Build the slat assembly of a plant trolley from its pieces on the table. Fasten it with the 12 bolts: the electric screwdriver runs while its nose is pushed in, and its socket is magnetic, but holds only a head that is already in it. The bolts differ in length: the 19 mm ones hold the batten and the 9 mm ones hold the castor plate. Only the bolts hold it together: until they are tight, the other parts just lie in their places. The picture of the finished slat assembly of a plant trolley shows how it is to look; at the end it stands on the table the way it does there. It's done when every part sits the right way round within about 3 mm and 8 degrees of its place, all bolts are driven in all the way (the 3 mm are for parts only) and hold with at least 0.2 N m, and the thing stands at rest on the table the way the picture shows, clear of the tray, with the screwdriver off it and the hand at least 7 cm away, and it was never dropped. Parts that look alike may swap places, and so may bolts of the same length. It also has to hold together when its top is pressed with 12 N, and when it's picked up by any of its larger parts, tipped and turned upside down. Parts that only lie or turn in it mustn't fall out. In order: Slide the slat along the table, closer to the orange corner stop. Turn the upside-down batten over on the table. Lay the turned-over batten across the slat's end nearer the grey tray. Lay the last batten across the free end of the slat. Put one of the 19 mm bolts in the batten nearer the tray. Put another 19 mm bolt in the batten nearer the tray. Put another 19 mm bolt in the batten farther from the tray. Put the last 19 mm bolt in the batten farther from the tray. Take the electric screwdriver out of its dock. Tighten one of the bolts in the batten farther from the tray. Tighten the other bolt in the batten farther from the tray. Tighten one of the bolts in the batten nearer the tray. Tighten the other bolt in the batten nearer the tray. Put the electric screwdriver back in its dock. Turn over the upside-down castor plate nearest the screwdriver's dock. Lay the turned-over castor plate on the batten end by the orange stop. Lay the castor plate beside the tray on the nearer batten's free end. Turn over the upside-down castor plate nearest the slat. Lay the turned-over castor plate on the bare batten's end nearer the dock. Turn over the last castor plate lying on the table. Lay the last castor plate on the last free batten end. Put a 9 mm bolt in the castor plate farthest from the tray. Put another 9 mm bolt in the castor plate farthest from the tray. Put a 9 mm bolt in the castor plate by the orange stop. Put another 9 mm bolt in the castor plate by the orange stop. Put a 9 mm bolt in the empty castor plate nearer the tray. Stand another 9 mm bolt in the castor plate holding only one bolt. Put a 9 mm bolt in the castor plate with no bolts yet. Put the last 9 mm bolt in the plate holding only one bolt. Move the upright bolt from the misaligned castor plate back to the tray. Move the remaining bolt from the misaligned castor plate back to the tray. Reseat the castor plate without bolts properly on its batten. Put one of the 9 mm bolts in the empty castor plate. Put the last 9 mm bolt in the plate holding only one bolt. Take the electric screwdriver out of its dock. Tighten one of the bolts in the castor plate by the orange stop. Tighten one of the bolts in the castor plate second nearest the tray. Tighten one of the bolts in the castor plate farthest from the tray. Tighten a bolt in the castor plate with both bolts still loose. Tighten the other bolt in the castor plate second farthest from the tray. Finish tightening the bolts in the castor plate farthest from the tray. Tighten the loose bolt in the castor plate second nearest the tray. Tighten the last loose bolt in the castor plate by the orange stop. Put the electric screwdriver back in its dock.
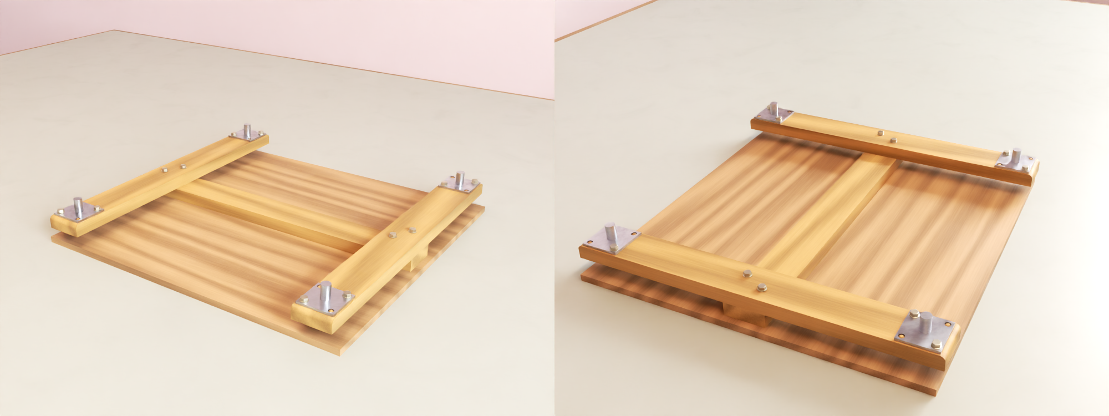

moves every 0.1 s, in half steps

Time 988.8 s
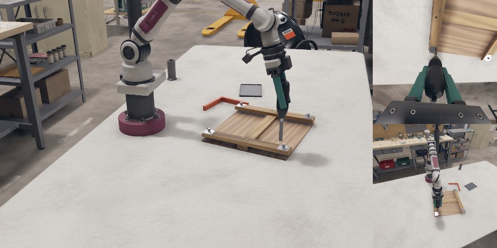C524 R570619549525596489544499590035

R475478520500474500500
R460474527500462500500
R450476535501454502500
R441482540501448502500
R438488543501446502500
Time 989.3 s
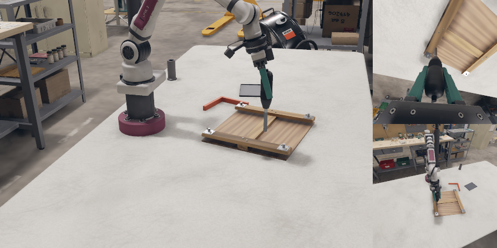C524 R558614557528596498506500600035

R438492543501444502500
R438490543501444502500
R435490541501444502500
R435492541501444502500
R437496541501444504500
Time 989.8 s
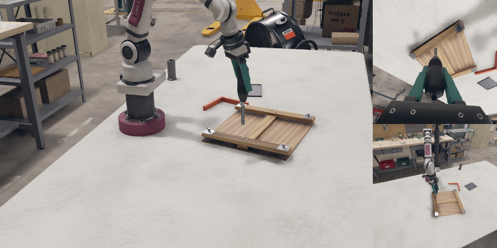C524 R541612568526596512456501590035

R438502543501444504500
R435500541501444502500
R435500539501444502500
R435504539501444502500
R437508539503446501500
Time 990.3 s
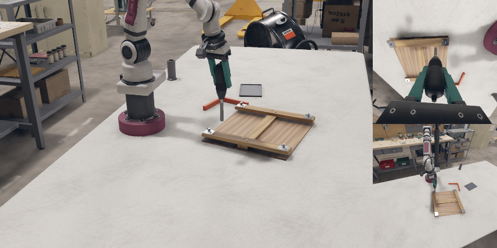C524 R524613578517596522418501557035

R439510534503450501500
R446510528501456502500
R462508520501468502500
R477506514501480502500
R489502506501490502500
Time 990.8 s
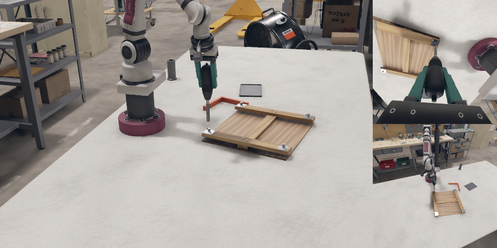C524 R514616584509596526405500531035

hold
hold
hold
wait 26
R500502500
R501508502
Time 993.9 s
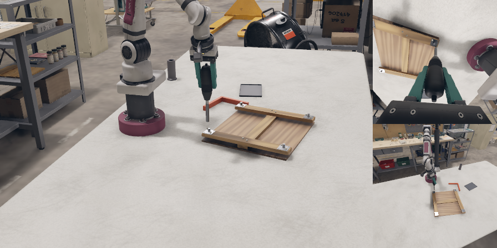C524 R513616584508596527405500530035

R501514502
R501520502
R501520502
R501516502
R500512500
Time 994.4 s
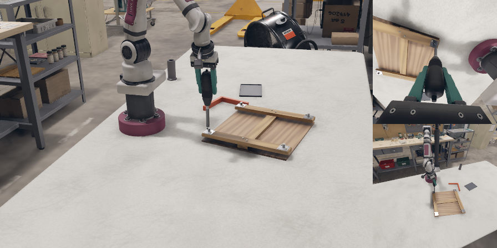C524 R514621584508596527405500530035

R500508500
R500504500
R500504500
hold
R501504502
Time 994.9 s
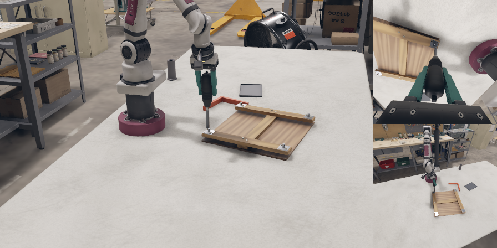C524 R514622584508596526405500530035

R499504503
hold
R497504499
R499506498
hold
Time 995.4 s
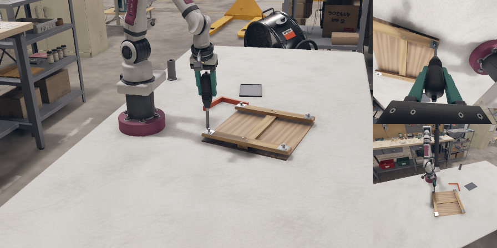C524 R513623584508596526405500530035

R503506501
R501506504
hold
R499508503
hold
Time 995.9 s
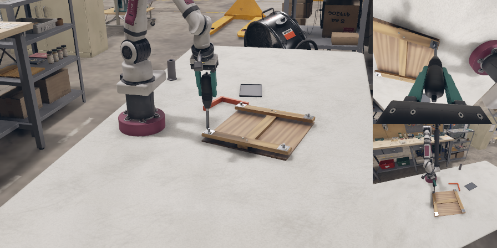C524 R514623584508596525405500530035

R501508502
hold
hold
hold
hold
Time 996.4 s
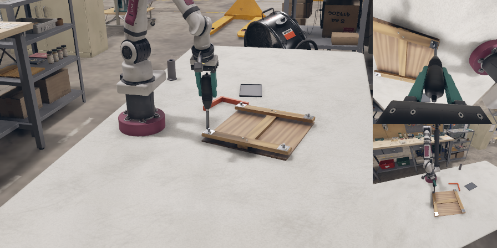C524 R514624584508596526405500531035

hold
hold
hold
hold
R500506500
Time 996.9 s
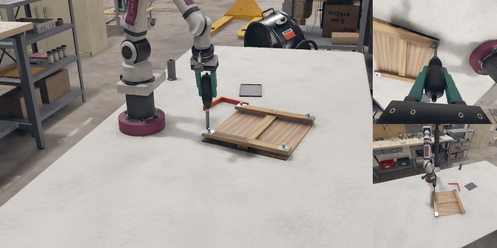C524 R514624584508596526405500530035

hold
hold
hold
hold
hold
